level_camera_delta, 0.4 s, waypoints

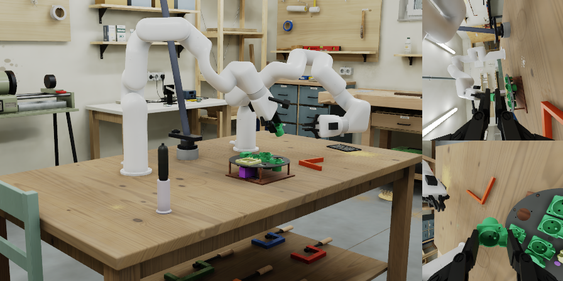R 250 297 1984, 47 81 35, -39 54 -74, 46. L 434 349 2228, -97 1 -24, 4 99 -12, 7. Camera 498, 0 18 98, 100 0 0

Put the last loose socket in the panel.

R507519482485514529491 L561518564479524456501
